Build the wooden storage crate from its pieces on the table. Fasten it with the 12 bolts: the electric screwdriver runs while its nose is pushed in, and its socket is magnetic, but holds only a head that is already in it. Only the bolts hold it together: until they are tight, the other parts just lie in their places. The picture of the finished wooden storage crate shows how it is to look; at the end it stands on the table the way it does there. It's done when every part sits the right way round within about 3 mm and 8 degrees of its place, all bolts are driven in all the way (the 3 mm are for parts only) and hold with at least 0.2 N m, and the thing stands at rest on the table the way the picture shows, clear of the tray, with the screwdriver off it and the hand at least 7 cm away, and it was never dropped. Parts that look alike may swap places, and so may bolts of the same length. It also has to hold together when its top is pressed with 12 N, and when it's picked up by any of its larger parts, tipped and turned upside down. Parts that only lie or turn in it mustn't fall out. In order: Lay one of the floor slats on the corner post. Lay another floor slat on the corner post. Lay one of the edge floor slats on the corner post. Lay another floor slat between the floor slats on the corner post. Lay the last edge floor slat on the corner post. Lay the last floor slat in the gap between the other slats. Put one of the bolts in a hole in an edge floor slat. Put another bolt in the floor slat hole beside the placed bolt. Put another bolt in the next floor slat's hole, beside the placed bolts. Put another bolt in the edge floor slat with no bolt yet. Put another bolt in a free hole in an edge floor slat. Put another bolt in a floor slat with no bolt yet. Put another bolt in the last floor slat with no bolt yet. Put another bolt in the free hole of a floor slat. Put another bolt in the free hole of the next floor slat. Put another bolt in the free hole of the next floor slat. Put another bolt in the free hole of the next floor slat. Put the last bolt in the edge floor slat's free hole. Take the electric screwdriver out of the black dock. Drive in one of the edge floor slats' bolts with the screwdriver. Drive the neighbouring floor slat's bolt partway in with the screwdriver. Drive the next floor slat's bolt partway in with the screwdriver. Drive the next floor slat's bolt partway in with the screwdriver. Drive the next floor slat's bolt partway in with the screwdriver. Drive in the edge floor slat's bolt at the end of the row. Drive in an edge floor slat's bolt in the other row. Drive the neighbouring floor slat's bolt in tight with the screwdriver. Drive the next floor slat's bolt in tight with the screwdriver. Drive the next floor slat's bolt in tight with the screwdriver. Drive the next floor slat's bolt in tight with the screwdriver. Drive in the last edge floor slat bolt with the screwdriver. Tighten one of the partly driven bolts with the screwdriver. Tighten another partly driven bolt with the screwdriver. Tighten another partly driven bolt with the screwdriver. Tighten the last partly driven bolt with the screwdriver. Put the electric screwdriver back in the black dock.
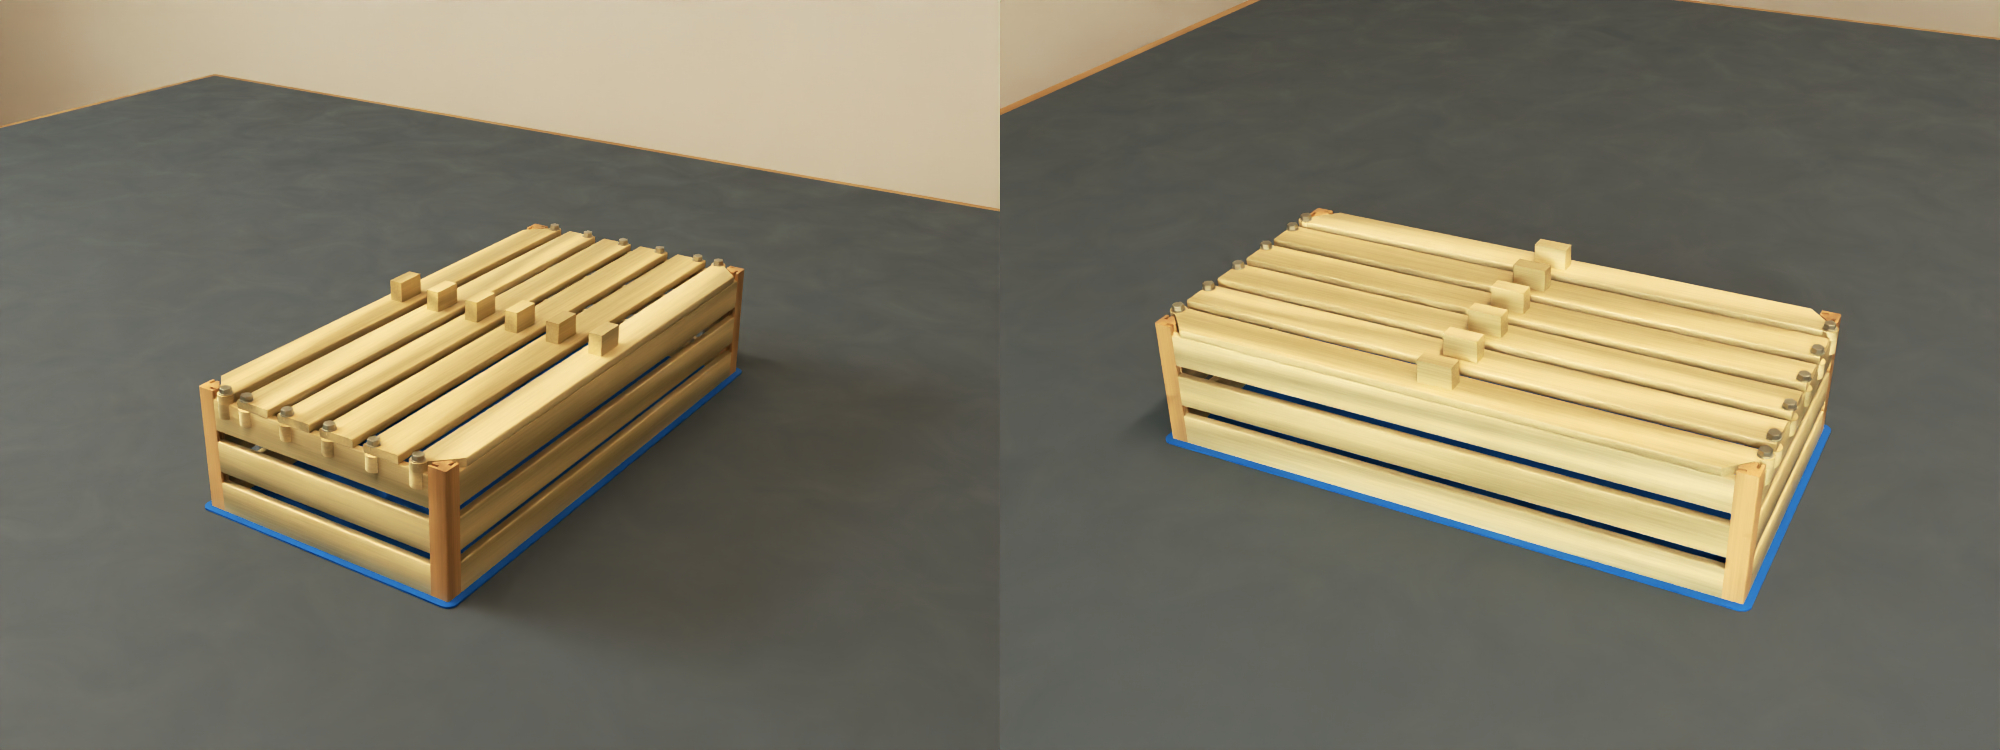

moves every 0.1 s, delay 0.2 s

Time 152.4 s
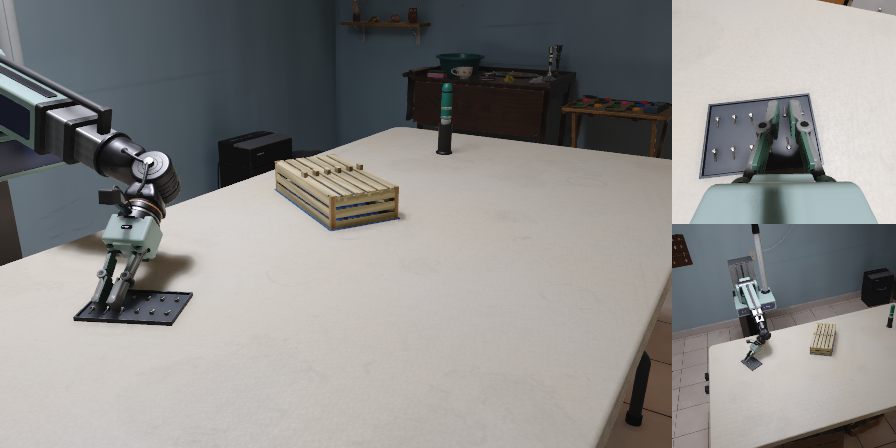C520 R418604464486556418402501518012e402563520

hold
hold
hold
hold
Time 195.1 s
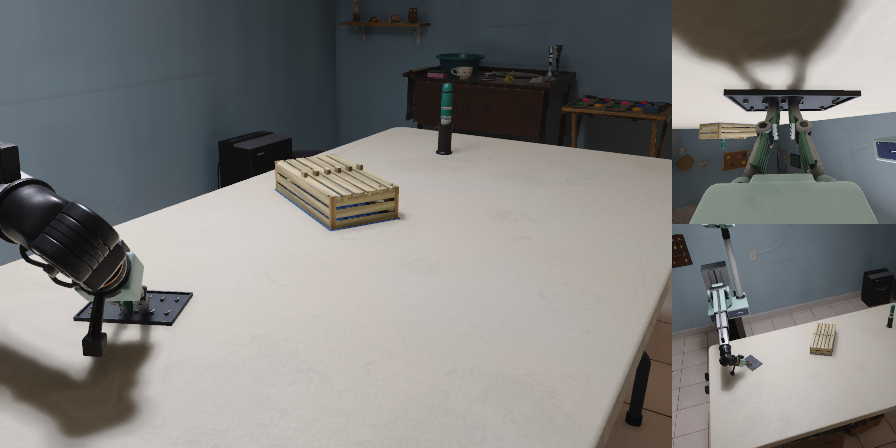C520 R428602459501572570400502500011e405559432

hold
hold
hold
hold
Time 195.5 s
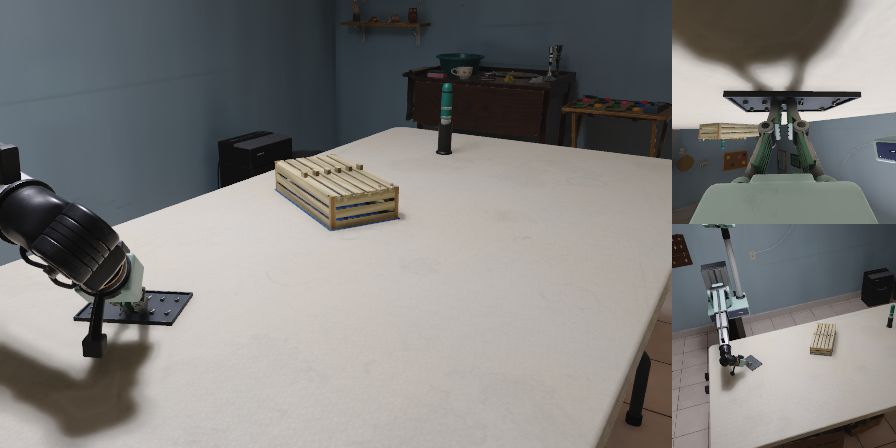C520 R428602459501572570400502500006e405559432

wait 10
R500499500
R500495500
R501489500499501500500
R502484502498504500500
R504482505496508501500
R508481511494512501500
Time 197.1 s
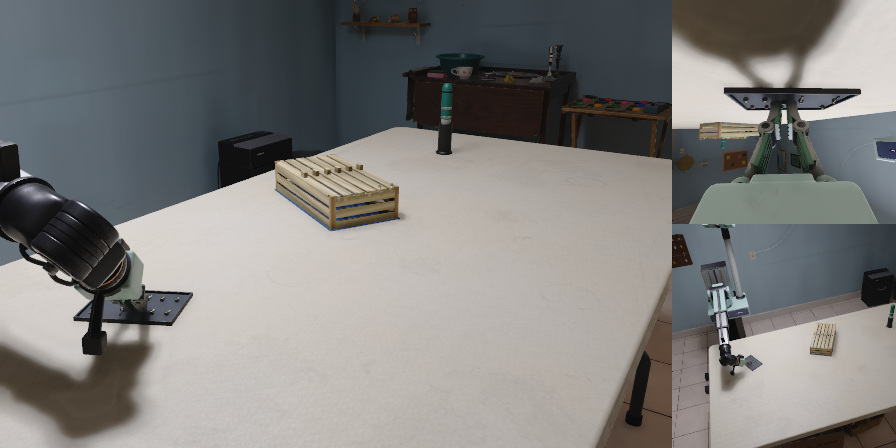C520 R429600458502572569400502501006e405556433

R512482516492516501500
R517483521490519501500
R520485524490520502500
R523486526489521502500
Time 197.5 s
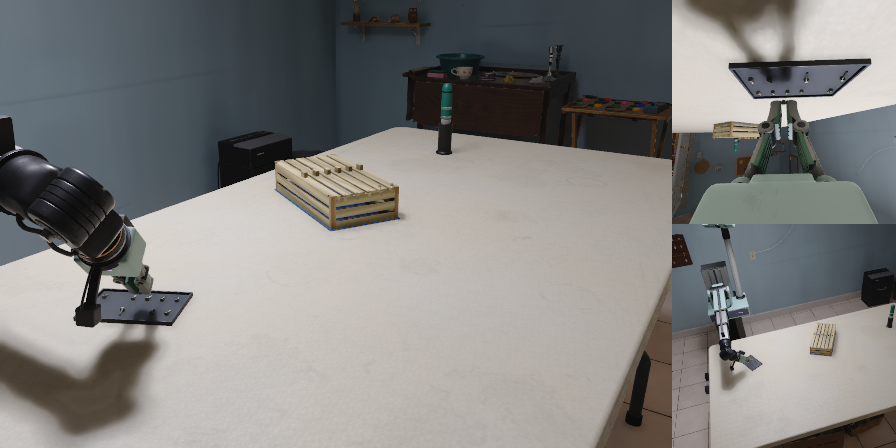C520 R432593462510577563401501515006e402548441

R524488527490521503500
R524490527490522503500
R524491527490521504500
R524492527490521505500
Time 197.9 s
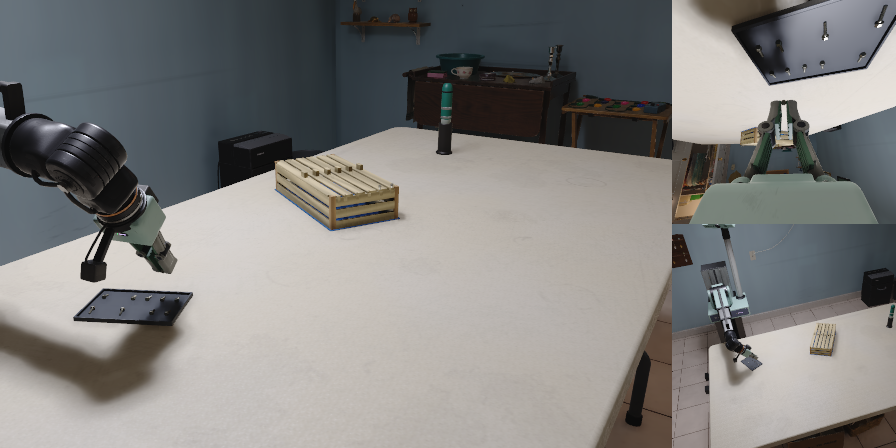C520 R439589470521585548408501539006e403540456

R525492528491521506500
R526493528491521506500
R526494528492521506500
R527494528492522507500
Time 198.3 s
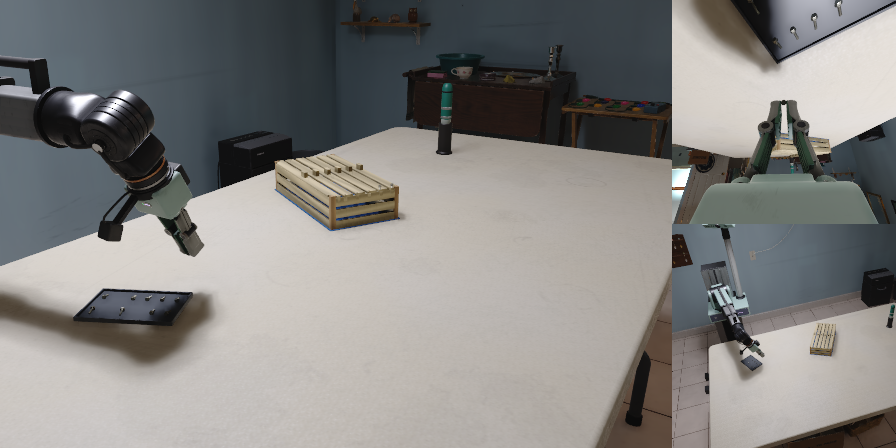C520 R447586479526591532420501560006e408535472

R527494529493522508500
R527494529493521508500
R527495529494521509500
R527496528494521509500
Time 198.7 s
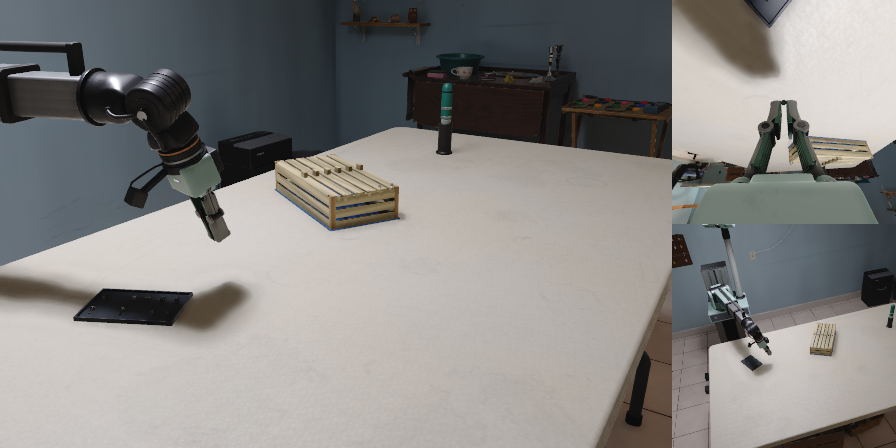C520 R456584488524596517438501578006e417531487

R527496527495521510500
R527496526495521510500
R526496526496521510500
R526496526497521510500
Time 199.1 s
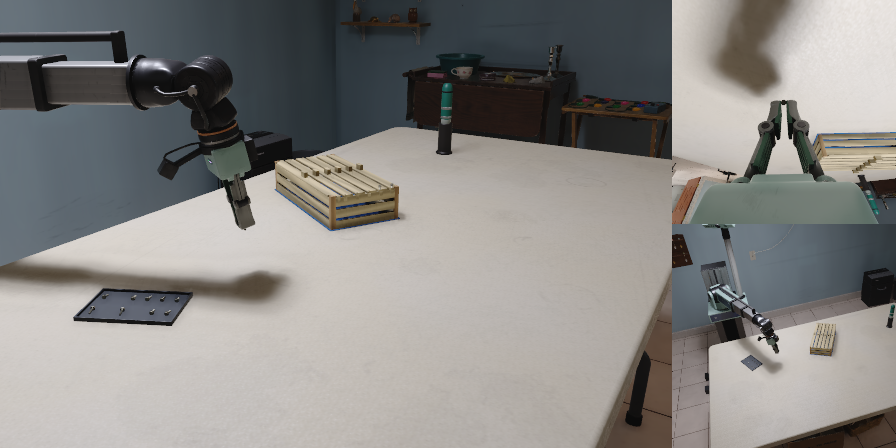C520 R465583497516599506459501591006e430528500

R526496527498521510500
R527496526498522511500
R527496527499522511500
R527495526500521511500
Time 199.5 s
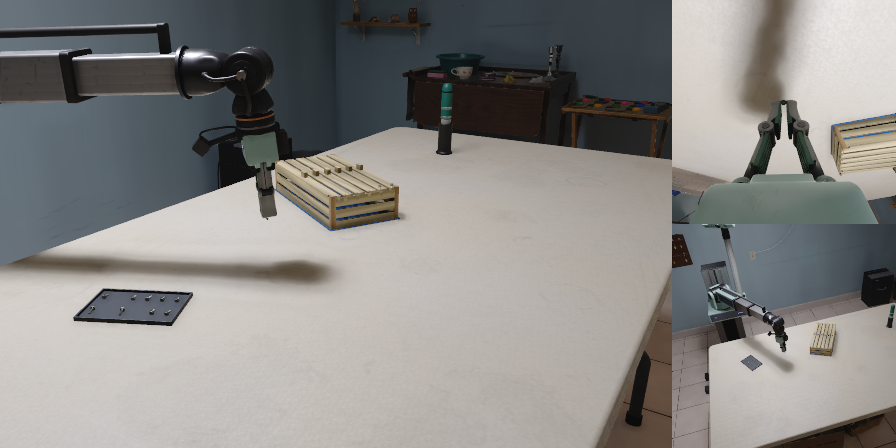C520 R474581505504600500483501599006e445526511

R526495526500521511500
R526496526501521511500
R526496526502521511500
R527496526503521511500
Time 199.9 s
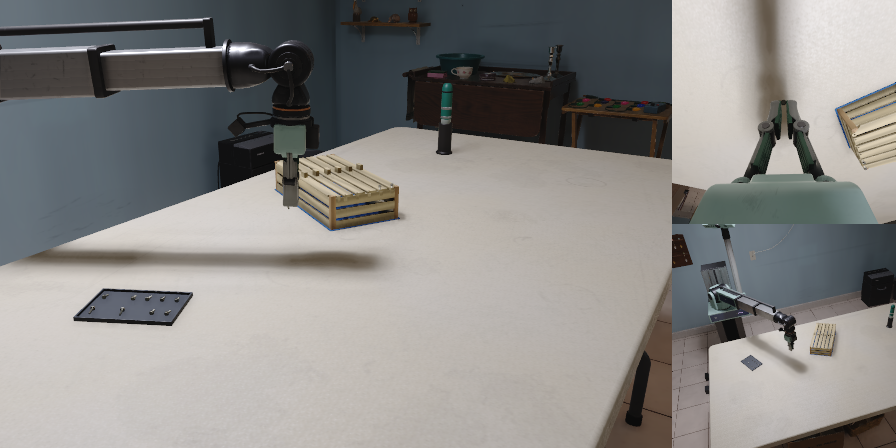C520 R482580514491600500508501600006e462525518

R527496525503521511500
R527497525504521511500
R527497526504521510500
R527497526505521510500
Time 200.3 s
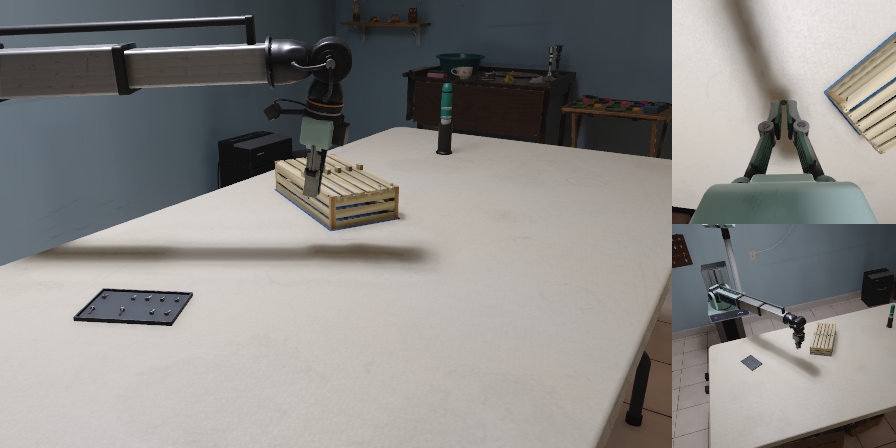C520 R491579523479597507533501594006e478525522

R527498526506521509500
R527499526506521509500
R527499526507521508500
R526500525507521508500
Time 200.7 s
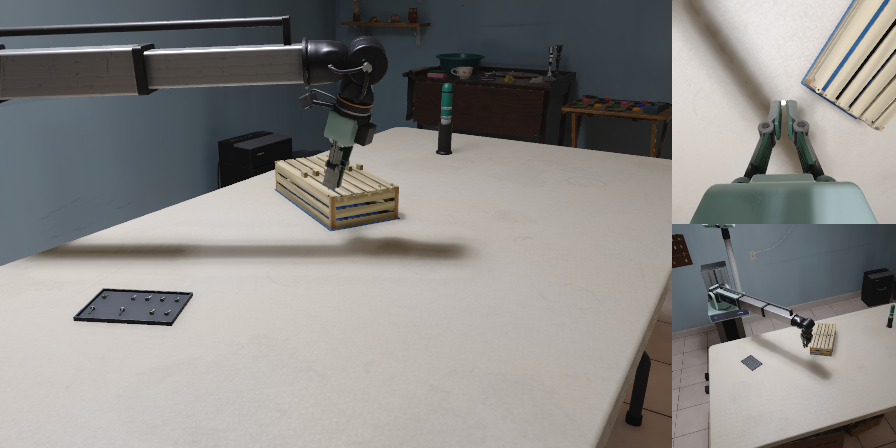C520 R499578532471594519555501583006e491526524

R525501524508521508500
R523502522508520507500
R522503521508518506500
R519505518507516504500
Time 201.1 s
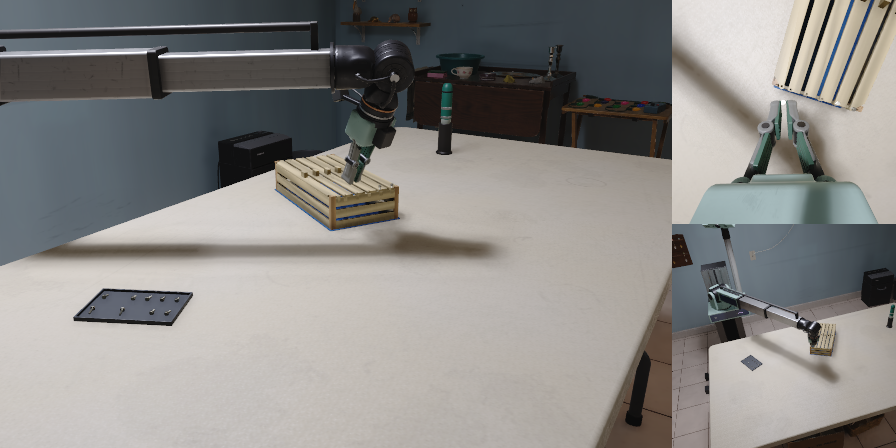C520 R507578540468589534574501567006e501529524

R516507516506514504500
R512509512505512503500
R508510509505510502500
R505511506504507501500
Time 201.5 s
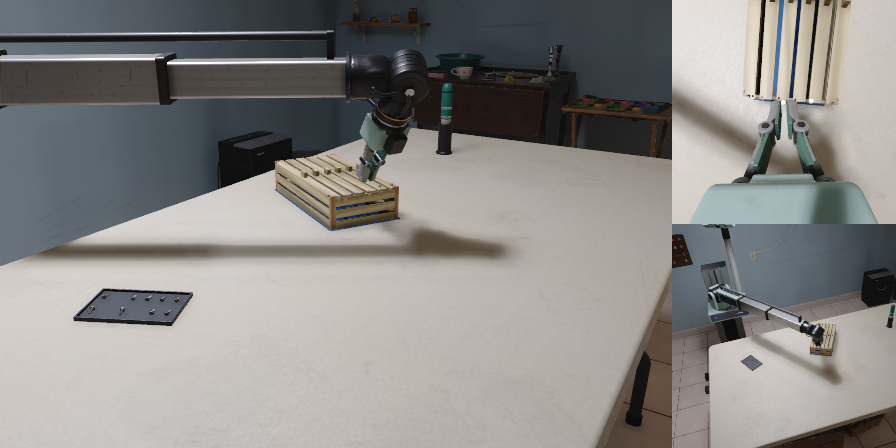C520 R513580547471584547585501552006e505533523

R503511503502505501500
R501509501
R500507500
R500505500
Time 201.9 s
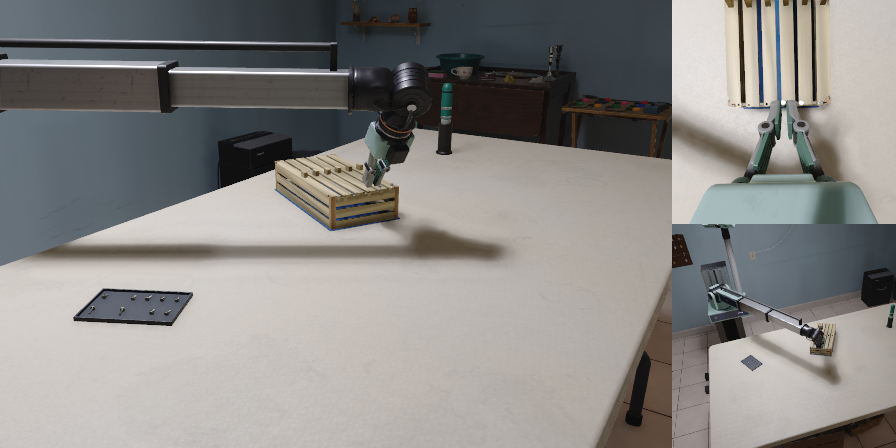C520 R514584549474581552589500545006e505537522

R500504500
hold
hold
R500501500
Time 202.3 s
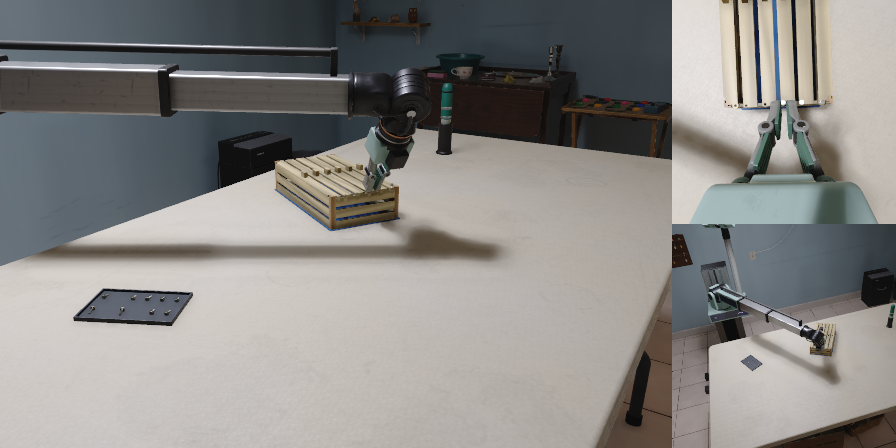C520 R514586549474581552590501544006e505539522

hold
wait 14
R500502500
R501504499
R500505499
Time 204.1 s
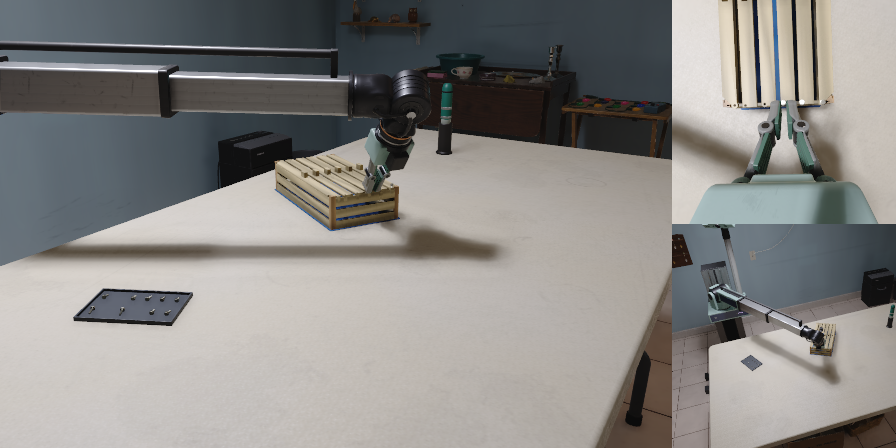C520 R514586549474581552590500544006e505539522

R500504500
R499503500
hold
hold
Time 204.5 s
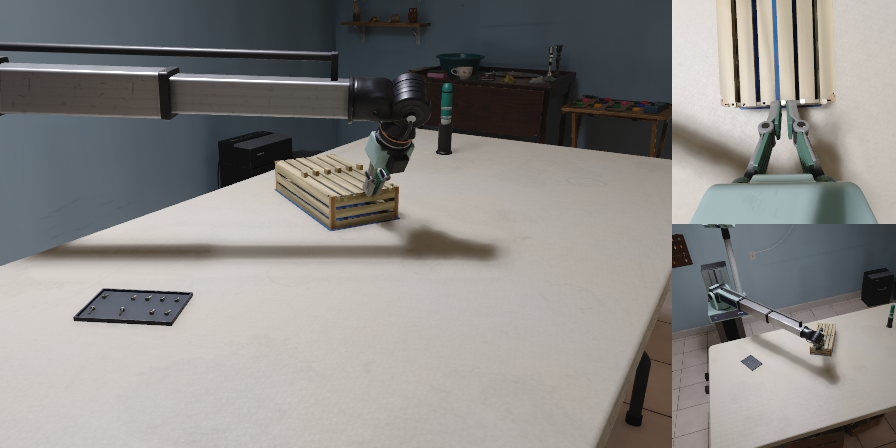C520 R514588549474581552590500544006e505540522

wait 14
R500500500500500500515
R500500500500500500505
hold
hold
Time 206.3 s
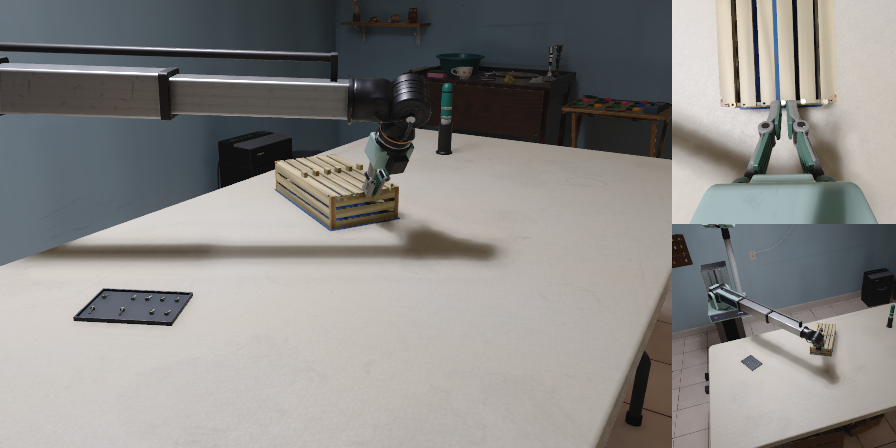C520 R514588549474581552590500544008e505540522

hold
hold
R500498500
R500493500
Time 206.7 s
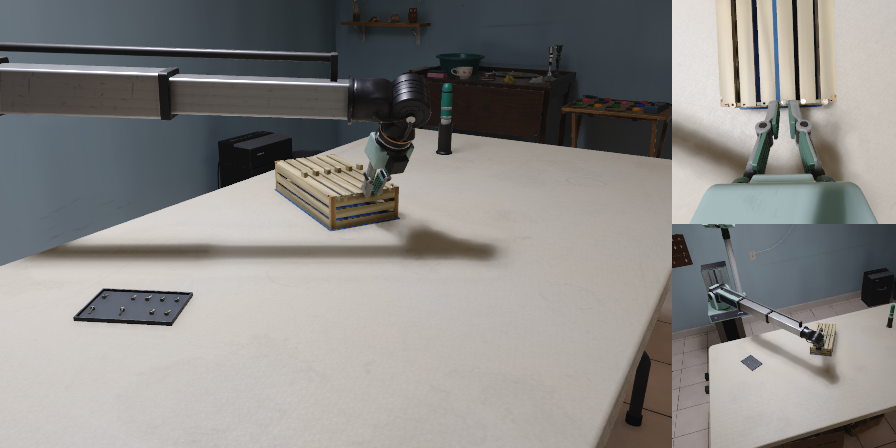C520 R514588549474581552590500544011e505540522

R498486499500501500500
R495479497
R488476491501503500503
R477479482502504501500
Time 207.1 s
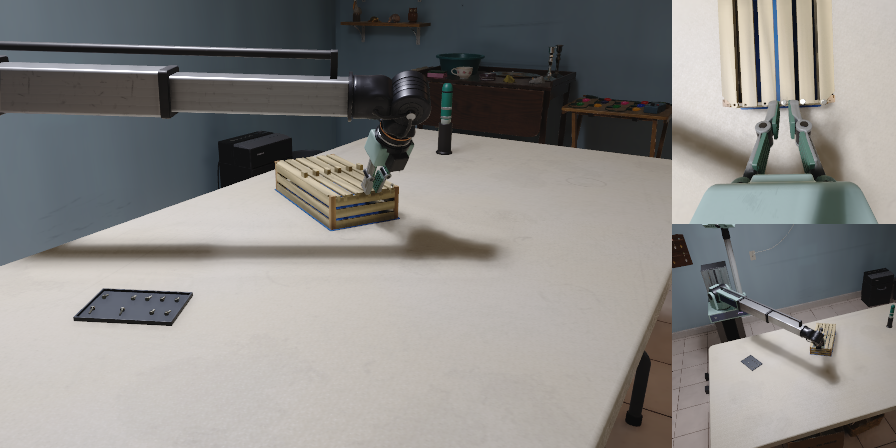C520 R514585549474581552590501544011e504537522

R466485472503506501500
R457492465503506501500
R452497462503507501496
R449500461503507502500
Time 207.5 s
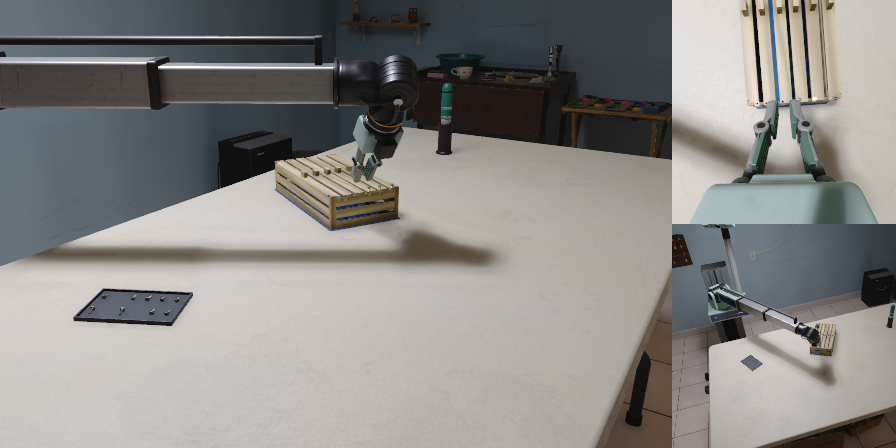C520 R506578542476580555592500539014e493532513

R448503461504507502500
R448505460504507502506
R449506461503507501500
R450505462503507501500
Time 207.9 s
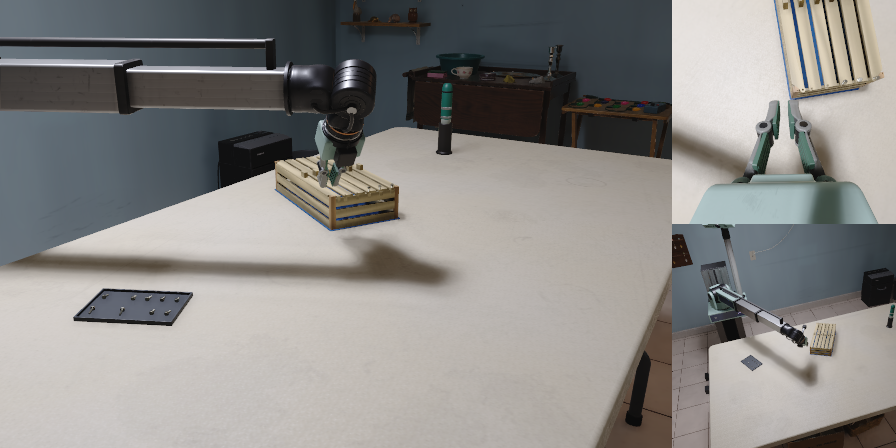C520 R488579529480577560595500531010e473534499

R450505463503507501500
R450506463503507502500
R449506462503507502500
R449506461503507501500
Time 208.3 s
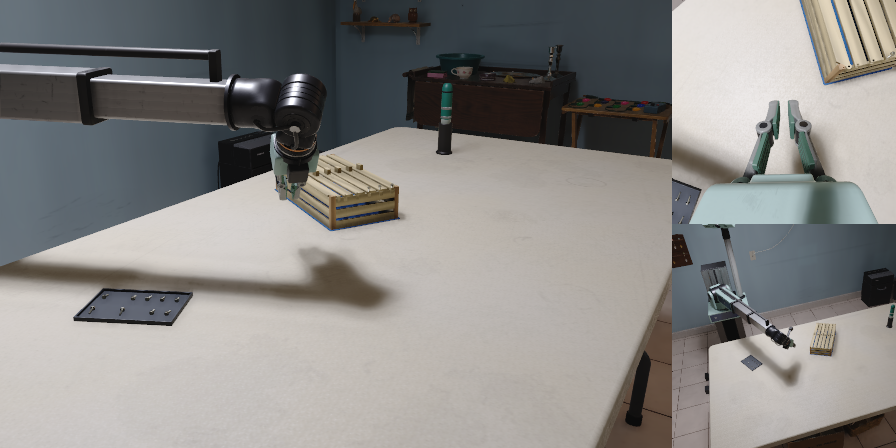C520 R470581516485575565597500523010e454537485

R449506461504506501500
R451505462504506501500
R452505463503507501500
R451505463503507500500
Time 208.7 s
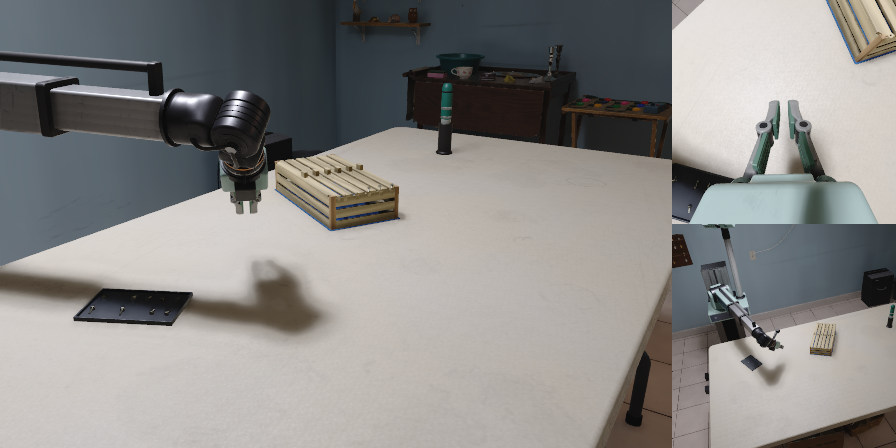C520 R453583503489571569599501515010e434541472

R449507462503507500500
R448508462503507501500
R447508462503507501500
R448509464503506501500
